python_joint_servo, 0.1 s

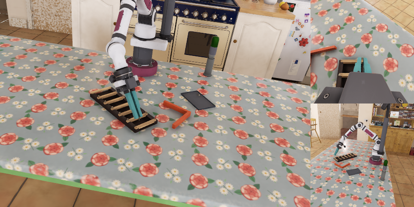R joints 5 50 88 46 42 -105, 536 77 69, 33 46 -82, 72 -69 -10, 6. Camera 1395 191 644, -86 -6 -51, -13 98 12
arm.servo_j([0.079, 0.876, 1.545, 0.807, 0.729, -1.840])
arm.gripper.move(0.006)

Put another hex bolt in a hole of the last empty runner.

arm.servo_j([0.080, 0.906, 1.518, 0.805, 0.695, -1.920])
arm.gripper.move(0.005)
